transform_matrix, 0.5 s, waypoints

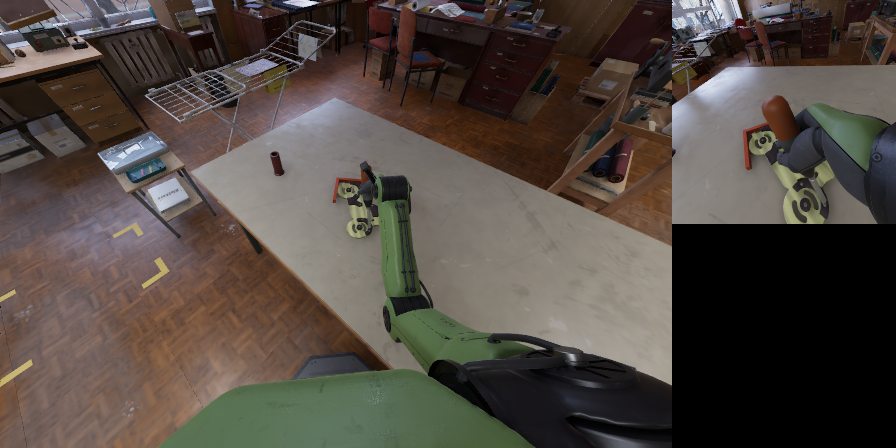R 642 -134 907, 36 52 -77, 70 -70 -15, 1, tips 15 45 122, 24 63 124, 7 60 123, -10 44 57. Base. Head -5 54. Camera 124 -7 1446, 59 -5 -81, -9 -100 0
matrix: 0.617 0.698 0.362 0.642 0.485 -0.700 0.524 -0.134 0.620 -0.148 -0.771 0.907; gripper: 0.001; thumb: 0.015 0.045 0.122; index: 0.024 0.063 0.124; middle: 0.007 0.060 0.123; ring: -0.010 0.044 0.057
base: 0.000 0.000 0.000
head: -0.086 0.941

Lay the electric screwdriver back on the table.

matrix: 0.616 0.698 0.365 0.645 0.486 -0.702 0.521 -0.134 0.620 -0.143 -0.772 0.914; gripper: 0.000; thumb: 0.015 0.064 0.113; index: 0.024 0.057 0.122; middle: 0.006 0.051 0.118; ring: -0.010 0.043 0.055
